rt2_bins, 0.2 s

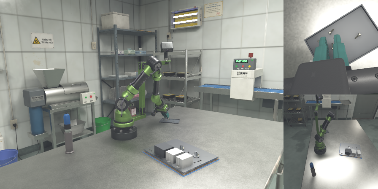R 38 423 802, -1 65 -76, 100 2 0, 13. Camera 948 -901 1259, -65 74 -18, 75 66 -2

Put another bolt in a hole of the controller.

0 128 127 125 135 127 130 220
